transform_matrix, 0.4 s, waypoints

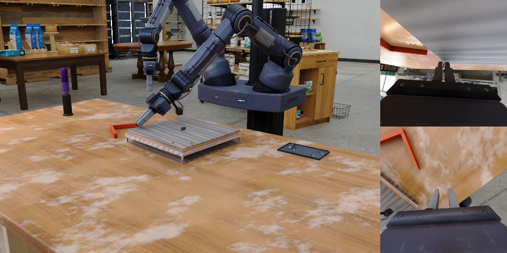R 444 -251 147, 3 0 -100, -64 -77 -2, 21. L 674 -68 70, 71 -32 -62, 41 91 0, 6. Base. Camera 1568 932 431, -74 -62 -27, -64 76 0
right matrix: 0.768 -0.639 0.033 0.444 -0.639 -0.769 -0.002 -0.251 0.026 -0.019 -0.999 0.147; gripper: 0.021
left matrix: -0.569 0.406 0.715 0.674 0.252 0.914 -0.318 -0.068 -0.783 -0.001 -0.623 0.070; gripper: 0.006
base: 0.000 0.000 0.000

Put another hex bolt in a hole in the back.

right matrix: 0.768 -0.639 0.033 0.444 -0.639 -0.769 -0.003 -0.251 0.027 -0.019 -0.999 0.147
left matrix: -0.575 0.403 0.712 0.675 0.243 0.915 -0.321 -0.068 -0.781 -0.011 -0.624 0.068; gripper: 0.000
base: 0.000 0.000 -0.001
